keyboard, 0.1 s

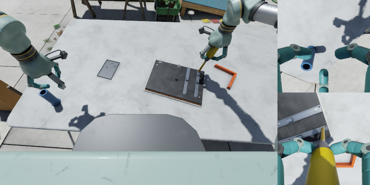R 369 453 494, 1 100 0, 93 -1 37, 28, tips 0 -24 131, 17 10 131, -20 10 132. L -344 414 292, 0 100 -1, 87 0 -49, 43, tips 0 30 133, 26 -15 132, -26 -15 133. Base. Head 0 59. Camera 1353, 0 86 52, 100 0 0

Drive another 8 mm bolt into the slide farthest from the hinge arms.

R> r2 x15
